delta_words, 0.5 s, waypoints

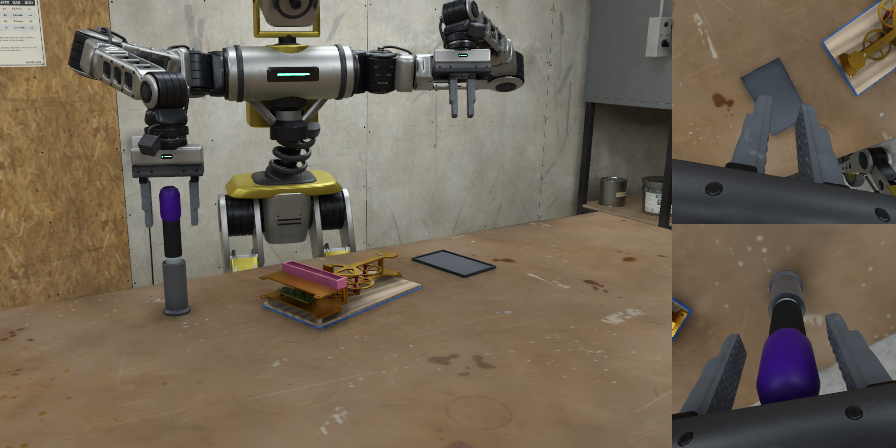R -274 284 1122, 0 100 -3, -99 0 -14, 62. L 250 135 1392, -1 90 -43, -100 0 3, 20. Base. Camera 450, 0 25 97, 100 1 0

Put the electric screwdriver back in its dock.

R left 2 up 33 away 1 tipaway 0 L right 0 tipaway 0 B500500500
